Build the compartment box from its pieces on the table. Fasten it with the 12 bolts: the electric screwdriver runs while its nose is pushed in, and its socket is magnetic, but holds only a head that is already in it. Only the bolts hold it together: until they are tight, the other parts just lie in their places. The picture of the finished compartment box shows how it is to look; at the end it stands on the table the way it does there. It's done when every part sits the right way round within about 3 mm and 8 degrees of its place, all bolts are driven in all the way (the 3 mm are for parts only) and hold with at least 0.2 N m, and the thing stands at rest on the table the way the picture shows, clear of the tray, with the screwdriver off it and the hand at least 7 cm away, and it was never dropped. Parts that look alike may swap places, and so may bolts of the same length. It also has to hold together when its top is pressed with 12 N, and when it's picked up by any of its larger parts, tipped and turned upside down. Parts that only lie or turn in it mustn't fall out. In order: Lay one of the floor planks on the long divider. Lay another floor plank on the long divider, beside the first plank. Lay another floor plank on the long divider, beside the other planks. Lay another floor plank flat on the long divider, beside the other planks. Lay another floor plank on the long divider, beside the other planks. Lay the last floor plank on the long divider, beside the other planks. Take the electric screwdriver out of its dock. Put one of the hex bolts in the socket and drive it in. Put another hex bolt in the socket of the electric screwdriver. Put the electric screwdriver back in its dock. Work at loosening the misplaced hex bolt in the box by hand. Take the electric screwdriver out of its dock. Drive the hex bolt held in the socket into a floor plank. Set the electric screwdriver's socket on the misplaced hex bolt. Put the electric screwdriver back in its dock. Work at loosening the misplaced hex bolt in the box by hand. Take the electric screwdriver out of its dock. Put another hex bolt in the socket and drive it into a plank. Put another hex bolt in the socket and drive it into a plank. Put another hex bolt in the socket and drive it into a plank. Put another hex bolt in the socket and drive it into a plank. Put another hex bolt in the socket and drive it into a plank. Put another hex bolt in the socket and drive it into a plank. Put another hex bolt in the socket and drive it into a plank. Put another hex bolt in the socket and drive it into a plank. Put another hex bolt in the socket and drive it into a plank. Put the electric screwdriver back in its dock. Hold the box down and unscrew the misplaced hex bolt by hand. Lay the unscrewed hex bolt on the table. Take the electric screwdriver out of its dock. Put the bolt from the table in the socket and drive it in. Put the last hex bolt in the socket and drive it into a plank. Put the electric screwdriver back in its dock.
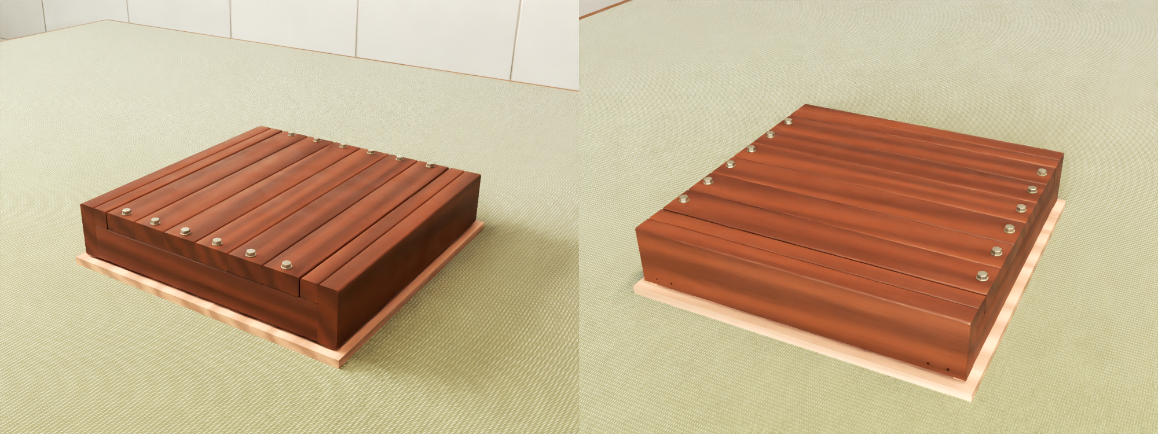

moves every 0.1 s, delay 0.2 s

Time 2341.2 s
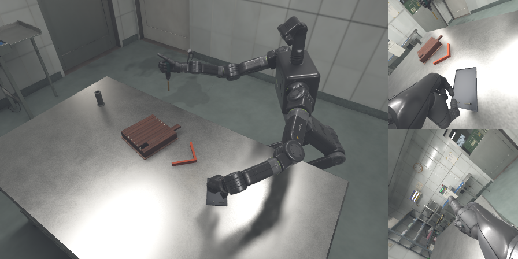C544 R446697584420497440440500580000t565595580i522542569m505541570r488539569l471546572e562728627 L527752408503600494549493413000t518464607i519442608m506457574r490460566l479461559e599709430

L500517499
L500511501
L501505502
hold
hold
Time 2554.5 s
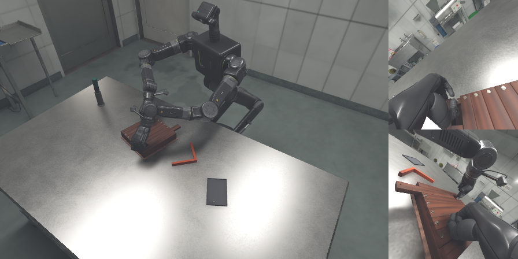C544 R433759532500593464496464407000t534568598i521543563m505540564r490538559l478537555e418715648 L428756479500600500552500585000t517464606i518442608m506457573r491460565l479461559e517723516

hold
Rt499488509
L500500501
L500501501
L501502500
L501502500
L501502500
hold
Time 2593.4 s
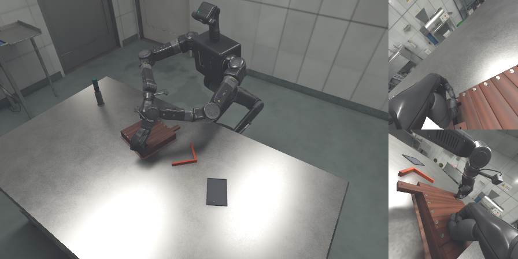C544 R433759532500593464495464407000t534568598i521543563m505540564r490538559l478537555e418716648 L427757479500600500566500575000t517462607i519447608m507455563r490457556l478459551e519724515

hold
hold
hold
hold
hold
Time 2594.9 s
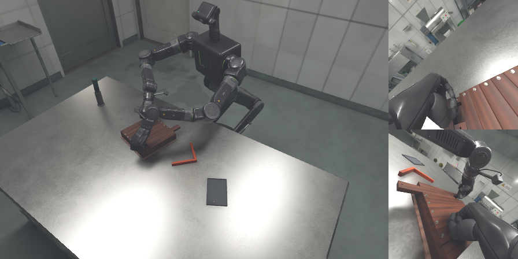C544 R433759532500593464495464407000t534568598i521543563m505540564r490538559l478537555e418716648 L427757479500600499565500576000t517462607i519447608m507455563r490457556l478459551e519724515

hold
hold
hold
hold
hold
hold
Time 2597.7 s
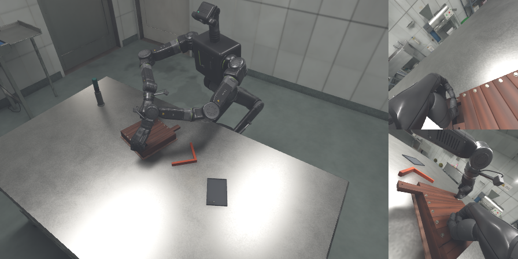C544 R433759532500593464496464407000t534568598i521543563m505540564r490538559l478537555e418716648 L427757479500600499560500580000t517462607i519447608m507455563r490457556l478459551e518724515

hold
Lt504484491
hold
hold
hold
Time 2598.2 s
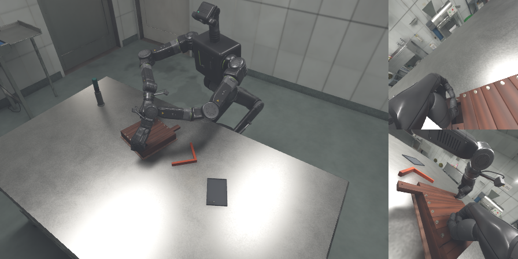C544 R433759532500593464495464407000t534568598i521543563m505540564r490538559l478537555e418716648 L428757479500600499557501582000t517462607i519447608m507455563r490457556l478459551e518724516

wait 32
Rt499488510
L499501501500499500500
L498501501501497500500
L498501501501494499500
L498501501500493499500
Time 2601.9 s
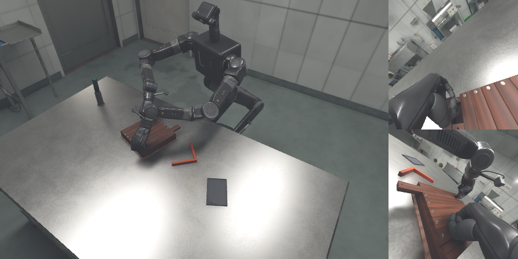C544 R433759532500593464495464407000t534568598i521543563m505540564r490538559l478537555e418716648 L428757479500600499556501583000t517462607i519447608m507455563r490457556l478459551e517724516

L499501501500493500500
hold
hold
hold
hold
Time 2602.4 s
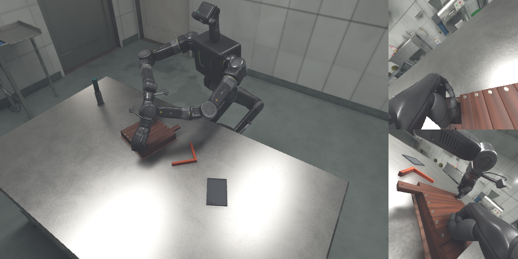C544 R433759532500593464495464407000t534568598i521543563m505540564r490538559l478537555e418716648 L428757479500600500548500588000t517462607i519447608m507455563r490457556l478459551e515723517

hold
hold
hold
Lt505484490
hold
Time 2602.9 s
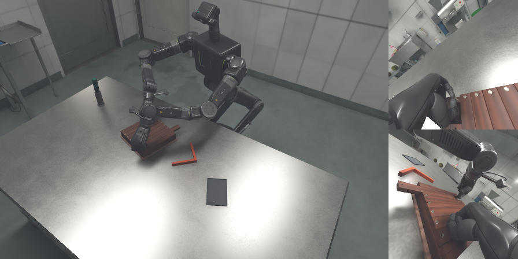C544 R433759532500593464495464407000t534568598i521543563m505540564r490538559l478537555e418716648 L428757479500600500548500588000t517462607i519447608m507455563r490457556l478459551e515723517

hold
Rt499488509
hold
hold
hold
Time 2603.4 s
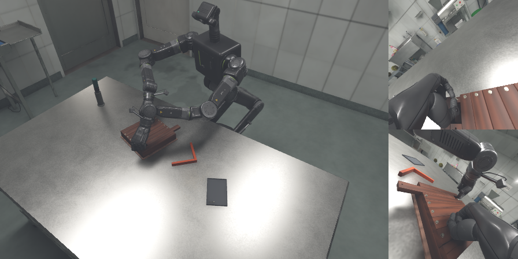C544 R433759532500593464495464407000t534568598i521543563m505540564r490538559l478537555e418716648 L428757479500600500548500588000t518462607i519447608m507455563r490457556l478459551e515723517

hold
hold
hold
hold
hold
hold
hold
hold
hold
Lt503484491
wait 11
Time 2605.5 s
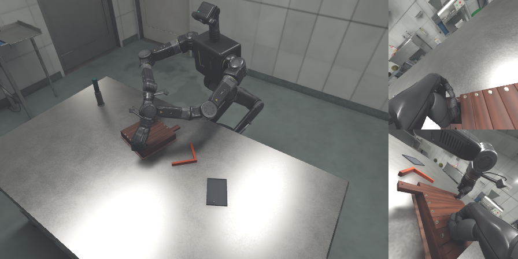C544 R433759532500593464495464407000t534568598i521543563m505540564r490538559l478537555e418716648 L428757479500600500548500588000t518462607i519447608m507455563r490457556l478459551e515723517

hold
hold
Rt500489509
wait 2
L498501501500499500500
L498501501500496500500
L498501501500494500500
L499501501500493500500
L499501501500494500500
Rt499489509
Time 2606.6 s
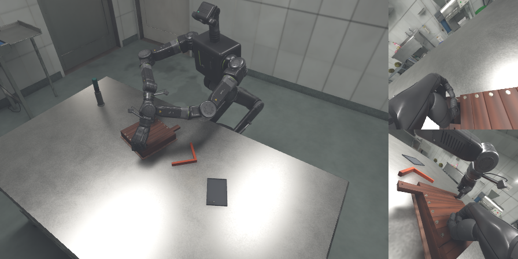C544 R433759532500593464495464407000t534568598i521543563m505540564r490538559l478537555e418716648 L428757479500600500543500590000t518462607i519447608m507455563r490457556l478459551e514723518

Li503514489
hold
hold
hold
hold
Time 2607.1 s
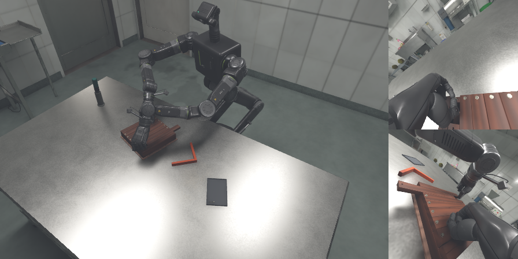C544 R433759532500593464495464407000t534568598i521543563m505540564r490538559l478537555e418716648 L428757479500600500539500592000t518462607i519447608m507455563r490457556l478459551e513723518

hold
hold
hold
hold
hold
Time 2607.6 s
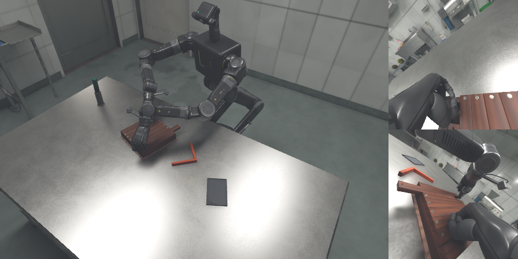C544 R433759532500593464495464407000t534568598i521543563m505540564r490538559l478537555e418716648 L428757479500600500539500592000t518462607i519447608m507455563r490457556l478459551e513723518

Rt499488509
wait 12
Rt498489510
Lt502484490
hold
hold
hold
hold
hold
Rt499488509
hold
hold
hold
hold
hold
hold
hold
hold
Lt502491495i502508494
Lt500499500i500501500
Lt500501500i500499500
Lt500502500i500498500
Lt500503500i500497500
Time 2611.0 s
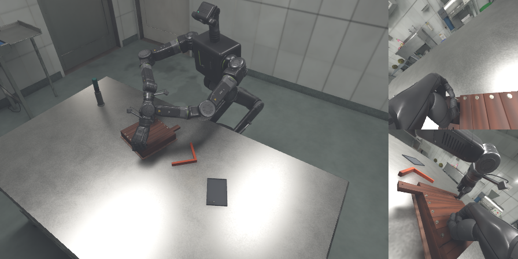C544 R433759532500593464495464407000t534568598i521543563m505540564r490538559l478537555e418716648 L428757479500600500539500592000t517462607i519447608m507455563r490457556l478459551e513723518

L500500499t500503500
Li499496500m500501503r500501502l500501501
Lm500501506r500500504l501502505
Lm500500506r500501504
Lt500499500m500500504r500501503
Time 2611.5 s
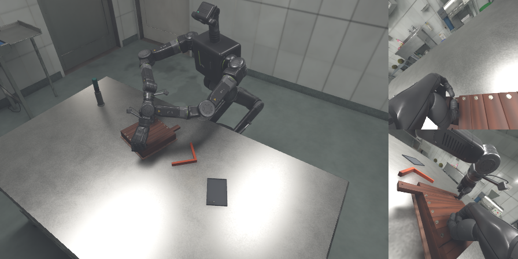C544 R433759532500593464495464407000t534568598i521543563m505540564r490538559l478537555e418716648 L427758479500600500539500592001t517465607i519444608m507455563r490457556l478459551e513723519

Lr500503504l500500502
Lm500500502r500502504
Lm500500502l500500502
Lm500500502r500500502
Lm500500502r500500502l500500502
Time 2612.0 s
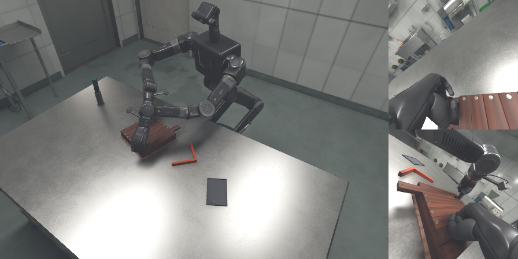C544 R433759532500593464495464407000t534568598i521543563m505540564r490538559l478537555e418716648 L427757479500600500539500592002t517465607i518441608m507456570r490460564l479461556e513723519

Lm499500502
hold
Lm500500502l501500501
L500498500
L501496500t500501500i500499500
L501494500500501500500t500507500i499494500
L501492500500504500500t500508501i499493500
L500490502500508500500
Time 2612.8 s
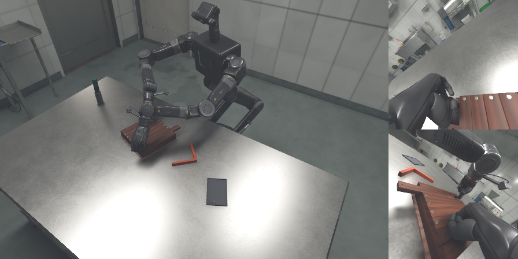C544 R433759532500593464496464407000t534568598i521543563m505540564r490538559l478537555e418716648 L427757479500600500539500592002t517465607i518441608m506456574r490460566l479461560e513723518

L501490504500512500500t500502500
L501490505500515500500
L501490505500517500500t500500499
L501489505500518500500
L501490505500517500500
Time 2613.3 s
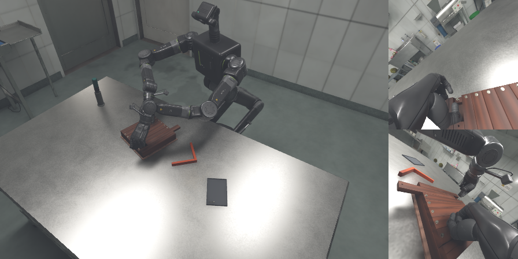C544 R433759532500593464496464407000t534568598i521543563m505540564r490538559l478537555e418716648 L427753480500600500551500586013t517472607i517434608m506456574r490460566l479461560e516722516

L502492503500514500500
L501494503500511500500
L501496502500506500500
hold
hold
